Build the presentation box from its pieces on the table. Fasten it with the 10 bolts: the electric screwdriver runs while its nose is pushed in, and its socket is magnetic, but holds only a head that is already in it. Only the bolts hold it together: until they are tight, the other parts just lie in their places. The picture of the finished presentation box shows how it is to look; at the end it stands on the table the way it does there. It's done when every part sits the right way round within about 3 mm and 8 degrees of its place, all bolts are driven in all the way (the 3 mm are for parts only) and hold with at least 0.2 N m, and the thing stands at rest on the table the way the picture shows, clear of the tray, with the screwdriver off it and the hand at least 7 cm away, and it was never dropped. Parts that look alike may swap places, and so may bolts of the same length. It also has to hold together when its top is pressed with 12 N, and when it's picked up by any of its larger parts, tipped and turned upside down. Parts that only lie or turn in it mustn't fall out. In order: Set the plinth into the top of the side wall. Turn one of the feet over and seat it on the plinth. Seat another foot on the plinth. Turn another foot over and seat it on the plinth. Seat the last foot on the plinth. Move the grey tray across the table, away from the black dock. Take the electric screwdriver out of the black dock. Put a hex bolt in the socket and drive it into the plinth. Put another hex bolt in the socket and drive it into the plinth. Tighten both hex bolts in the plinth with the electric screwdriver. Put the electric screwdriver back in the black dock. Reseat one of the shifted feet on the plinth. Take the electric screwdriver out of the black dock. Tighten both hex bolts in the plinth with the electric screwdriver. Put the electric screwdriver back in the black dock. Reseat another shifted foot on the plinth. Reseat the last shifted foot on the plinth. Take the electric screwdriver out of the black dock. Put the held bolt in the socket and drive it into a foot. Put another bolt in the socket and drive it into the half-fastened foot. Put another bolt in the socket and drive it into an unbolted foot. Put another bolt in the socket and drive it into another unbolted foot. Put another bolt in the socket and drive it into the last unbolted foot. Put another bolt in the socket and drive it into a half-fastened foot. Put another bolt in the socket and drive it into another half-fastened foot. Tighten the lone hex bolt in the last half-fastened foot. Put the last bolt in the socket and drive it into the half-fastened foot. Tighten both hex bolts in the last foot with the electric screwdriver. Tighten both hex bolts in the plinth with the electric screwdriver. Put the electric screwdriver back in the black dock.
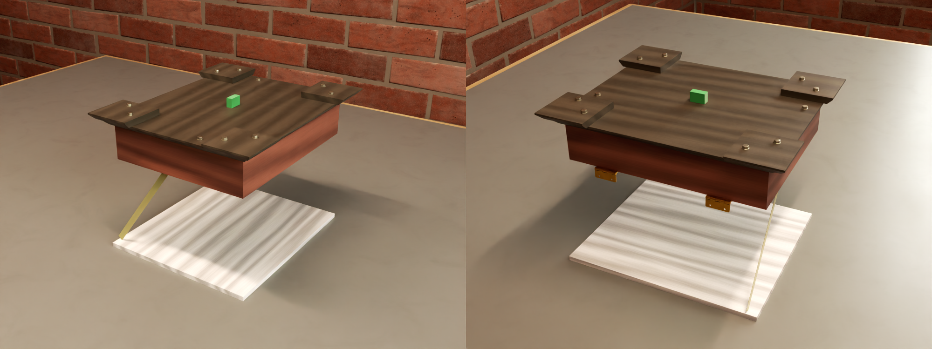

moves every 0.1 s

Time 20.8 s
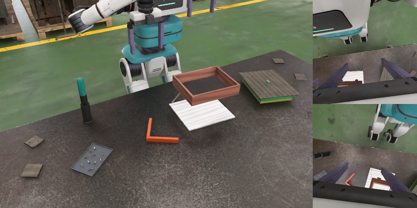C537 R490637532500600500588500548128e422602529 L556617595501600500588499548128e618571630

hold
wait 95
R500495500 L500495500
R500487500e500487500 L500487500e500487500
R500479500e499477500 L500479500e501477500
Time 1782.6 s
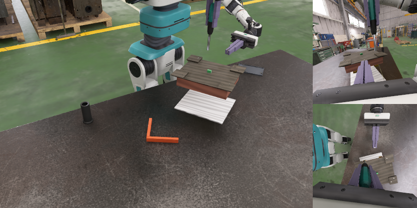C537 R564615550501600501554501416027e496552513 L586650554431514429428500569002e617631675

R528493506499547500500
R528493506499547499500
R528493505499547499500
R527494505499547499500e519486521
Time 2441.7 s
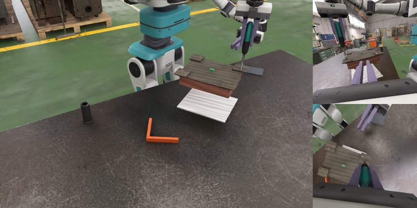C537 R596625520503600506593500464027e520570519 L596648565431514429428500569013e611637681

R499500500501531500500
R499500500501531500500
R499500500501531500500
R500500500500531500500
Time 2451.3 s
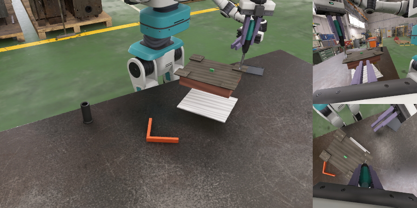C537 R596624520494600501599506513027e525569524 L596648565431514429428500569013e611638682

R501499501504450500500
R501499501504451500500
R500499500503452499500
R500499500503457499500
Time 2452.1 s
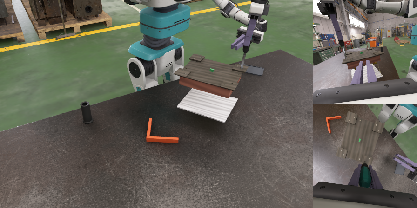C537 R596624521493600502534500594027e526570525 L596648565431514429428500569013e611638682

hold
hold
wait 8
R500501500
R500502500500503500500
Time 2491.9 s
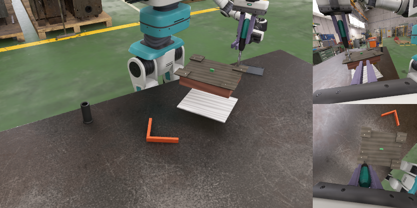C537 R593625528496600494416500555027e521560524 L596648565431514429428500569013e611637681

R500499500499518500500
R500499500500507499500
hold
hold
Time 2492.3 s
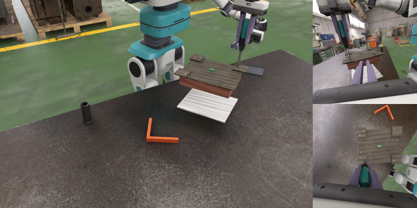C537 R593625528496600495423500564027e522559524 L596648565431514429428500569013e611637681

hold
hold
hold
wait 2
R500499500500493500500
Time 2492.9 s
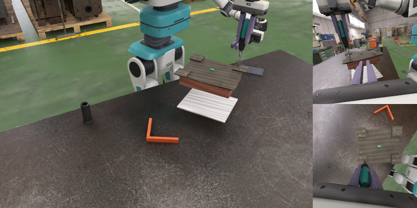C537 R593625528496600494422500563027e522559524 L596648565431514429428500569013e611637681

R500499500500474500500
R500499500500457500500e494499496
R500499500500451500500
R500499500500450500500
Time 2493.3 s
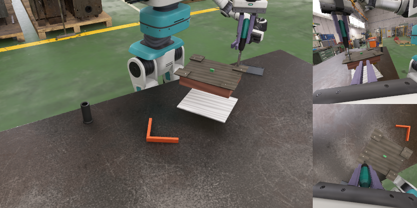C537 R593625528500600493400500504027e520560523 L596648565431514429428500569013e611637681

R500499500500450500500
R499499500500450500500
R499499500500450500500
R500499499500450501500
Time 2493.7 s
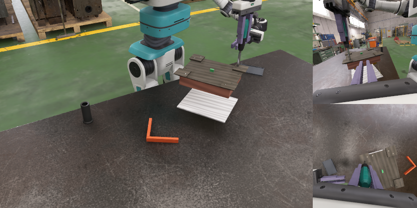C537 R593625528505600495426500433027e516562519 L596648565431514429428500569013e611637681

R499499499500450501500
R499500499500450500500
R499500500499450500500
R499500500499450501500
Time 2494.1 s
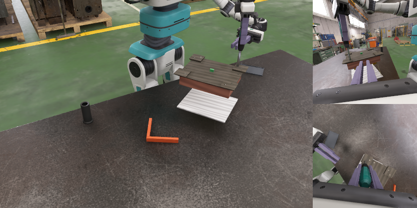C537 R593625527508600500493500400027e514565517 L596648565431514429428500569013e611637682

R499500500499449501500
R499500500499449501500e501503500
R498500499499450500500
R498500499499450501500
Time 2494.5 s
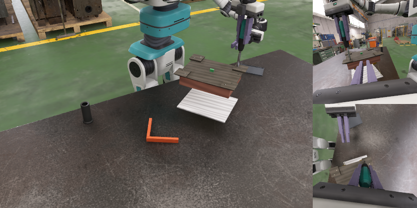C537 R593625528506600505565500424027e515567516 L596648565431514429428500569013e611636681

R499500499499449501500
R499500499499449501500
R500500499499450501500
R500500500499450501500 L500500500
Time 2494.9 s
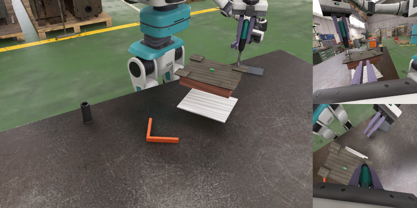C537 R594625528501600508600500491027e518570518 L596648565431514429428500569013e611637681

R500500500499449500500
R500499499499449500500
R500499499499450500500
R499499499499450500500
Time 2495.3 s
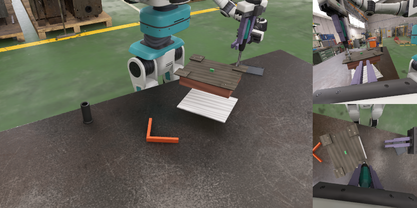C537 R593625528495600506578500563027e522571521 L596648565431514429428500569013e611637681

R500499500499450499500
R500499500499456500500
R501499500499475500500
hold
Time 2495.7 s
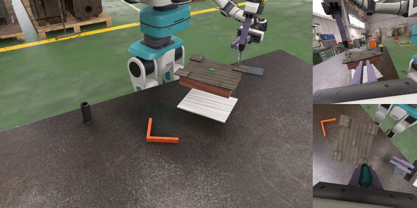C537 R593625528493600503537500593027e524571522 L596648565431514429428500569013e611637681

hold
hold
hold
hold
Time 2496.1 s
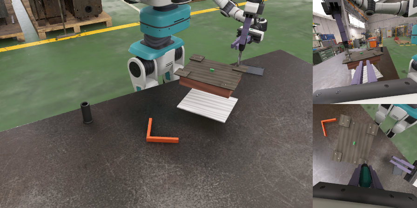C537 R593625528493600503537500593027e524571522 L596648565431514429428500569013e611637681

hold
hold
hold
R500498500
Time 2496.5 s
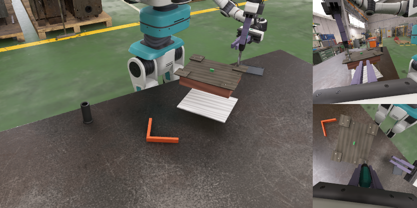C537 R593625528493600503537500593027e524571522 L596648565431514429428500569013e611637681

R500497500
R500494500
R500491500
R500492498
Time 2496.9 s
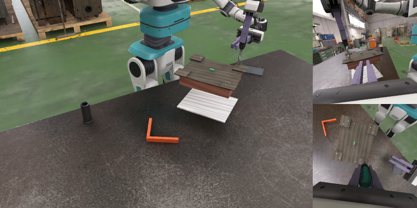C537 R593623528494600502537500593027e524570523 L596648565431514429428500569013e611637681

R498495494500501500500
R495497484500504500500
R490499470500508500500
R487499460500510500500
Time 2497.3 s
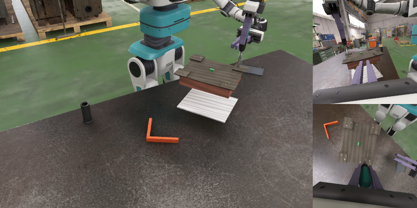C537 R590622518494600503545500589027e521569521 L596648565431514429428500569013e611637681

R487500455500511500500
R487500455500512500500
R486500456500513500500
R486500459499511500500
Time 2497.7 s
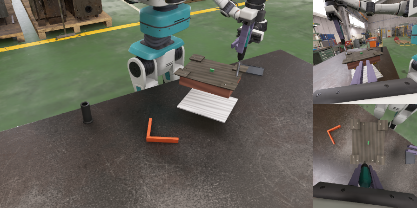C537 R584622498495600505561499579027e518570518 L596648565431514429428500569013e611637681

R488501463499509500500
R492501473499507500500
R497500487
R500500496
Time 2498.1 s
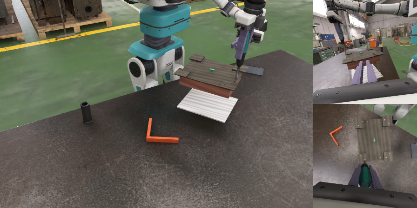C537 R582623489495600505567500574027e518570518 L596648565431514429428500569013e611637681

R500500500500500500500
R500501500
R500501500
hold
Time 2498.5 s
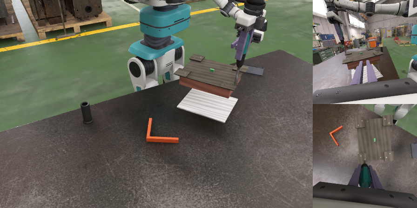C537 R582624488495600505567500574027e519570518 L596648565431514429428500569013e611637681

R500500501
hold
hold
hold
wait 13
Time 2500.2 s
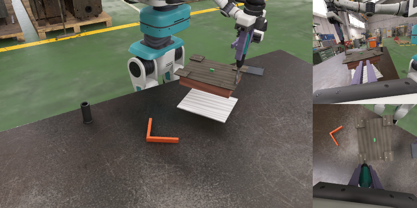C537 R582624489495600505567500574027e519571518 L596648565431514429428500569013e611637681

R498499501
R497499502
R497499502
R497499503
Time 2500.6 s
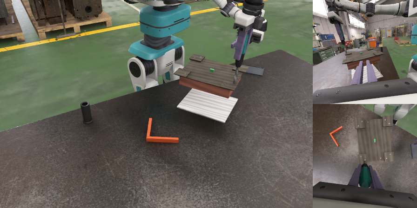C537 R581624489495600505567500574027e517571517 L596648565431514429428500569013e611637681

R496499503
R496499503
R497498503
hold
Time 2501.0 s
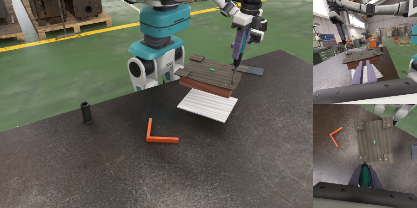C537 R579624490495600505567500574027e514571515 L596648565431514429428500569013e611637681

hold
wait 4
R500500501
R500501501
R499502501500510500500
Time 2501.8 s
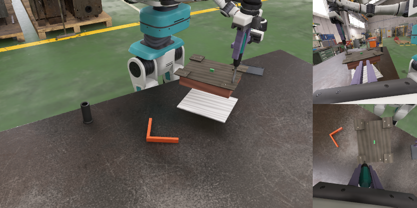C537 R579624491495600505569500573027e514571515 L596648565431514429428500569013e611637681

R499502501500524500500
R499501501500531500500
R500501501500533500500
R499501501500533500500
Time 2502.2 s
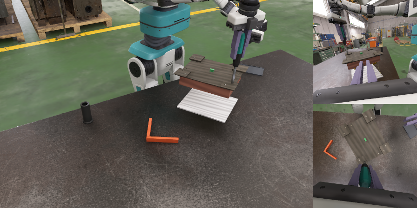C537 R579625491498600506594500533027e511571513 L596648565431514429428500569013e611637681

R499500500500532500500
R499500499501533500500e494497497
R499500499501533501500
R500500500500533501500
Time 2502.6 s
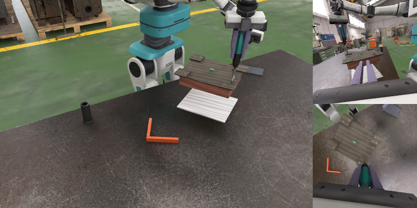C537 R579625491502600507599499484027e508571511 L596648565431514429428500569013e611637681

R500500500500533501500
R500500500500533501500
R501499500500533501500
R500499501500532501500
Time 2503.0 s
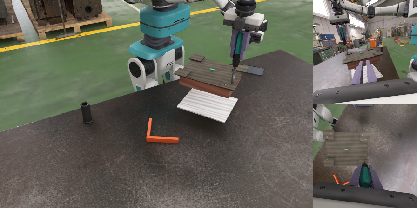C537 R579625491504600506578500438027e506571510 L596648565431514429428500569013e611637681

R500499501500532500500
R499499501500533500500
R499499501500533500500
R499499500500533501500
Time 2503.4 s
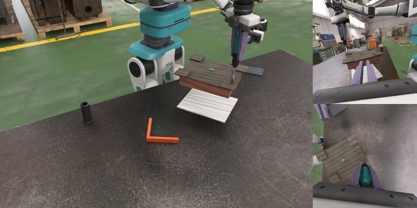C537 R579625491507600502539499408027e503570509 L596648565431514429428500569013e611637681

R499500499501533501500
R499500499501533501500
R499500500500533501500
R500500501500533501500
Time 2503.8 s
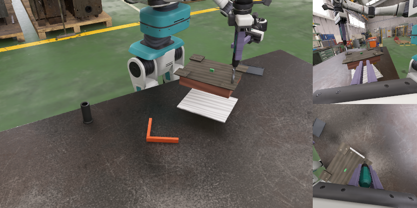C537 R579625490507600499489500401027e502570509 L596648565431514429428500569013e611637681

R500500501500533501500
R500500501500532501500
R500500501500532500500
R499499501501533500500e501494502
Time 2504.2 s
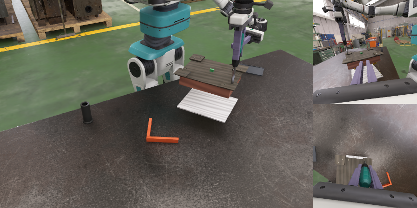C537 R579625491506600495443500418027e502569509 L596648565431514429428500569013e611637681

R499499501501533500500
R499499501501533501500
R499499500500533501500
R499499500501533500500
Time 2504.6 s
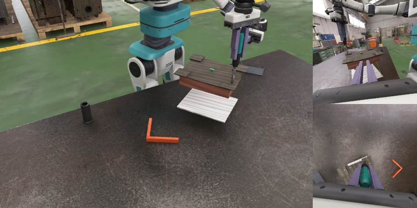C537 R579625491503600493410500457027e504567510 L596648565431514429428500569013e611637681

R499499500501533500500
R500499500500533501500
R500499501500533501500
R500499501500533500500
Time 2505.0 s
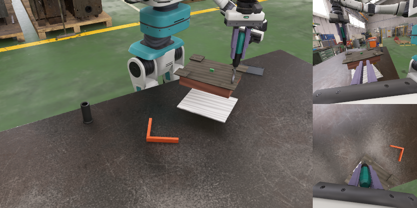C537 R579625491499600493400500506027e506567511 L596648565431514429428500569013e611637681

R500499501500532500500
R500499501501532500500
R499499501501533500500
R499499501500533500500
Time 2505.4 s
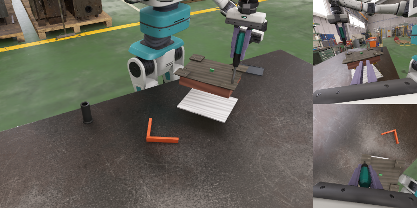C537 R579625491496600494416500553027e509566513 L596648565431514429428500569013e611637681

R499499501500533500500
R499499500500533500500
R500499500500532500500
R500499501500522500500
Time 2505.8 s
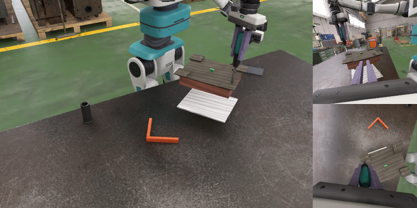C537 R579625491494600497450500587027e511566514 L596648565431514429428500569013e611637682

R500499501500509500500
hold
R500499500
hold
